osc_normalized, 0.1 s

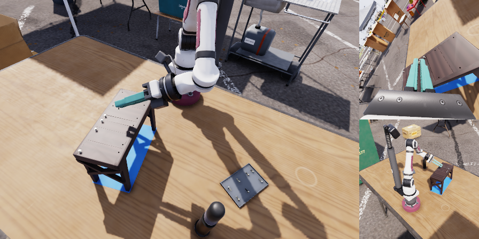R 395 -7 253, 39 -79 -47, -72 5 -69, 6. Camera 645 293 619, -59 -28 -76, -49 87 7

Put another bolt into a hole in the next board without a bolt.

[-0.022, -0.060, -0.002, -0.127, 0.151, 0.079, 0.92]
